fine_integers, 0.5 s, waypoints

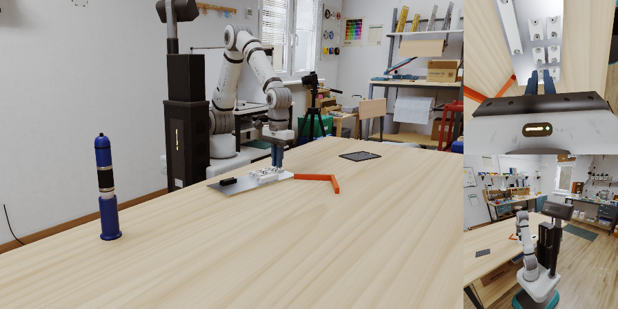R -146 -443 802, 0 0 -100, 21 98 0, 11. Base. Camera -1168 -1083 1147, 75 62 -25, 64 -77 0
-14550,-44316,80234,-3323,-31233,28,1106,0,0,0

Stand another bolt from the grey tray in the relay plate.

4197,-51066,81551,-4843,-28581,-1068,1106,-3,0,1
